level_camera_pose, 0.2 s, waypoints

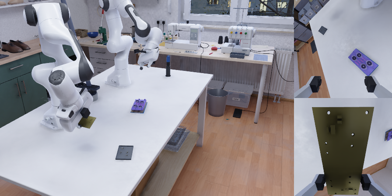R -314 612 1109, 18 91 39, 39 -42 82, 63. L -26 546 1682, -32 71 -63, -53 41 74, 78. Camera 1587, -1 42 91, 100 2 0
R422653527518591539539458582063 L494637670468571437447541574078

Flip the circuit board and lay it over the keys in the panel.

R440643540525581554527441576052 L499635669462552424415511551078
